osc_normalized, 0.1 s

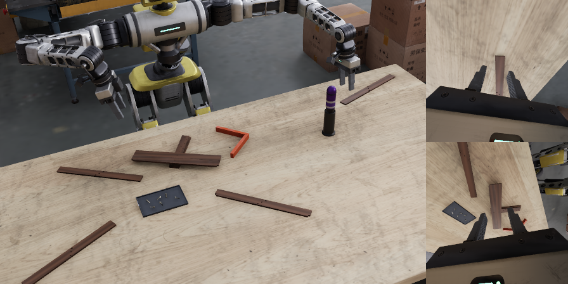R 393 -268 219, 2 26 -96, -93 35 8, 46. L 386 597 83, 9 7 -99, -99 -8 -9, 46. Base. Camera 1894 -436 1139, -77 24 -59, 35 93 -7

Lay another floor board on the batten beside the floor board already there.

[-0.012, -0.021, 0.015, -0.002, -0.027, 0.087, 0.17, -0.044, 0.124, -0.025, -0.044, 0.031, 0.087, 0.17, 0.000, 0.000, 0.000]
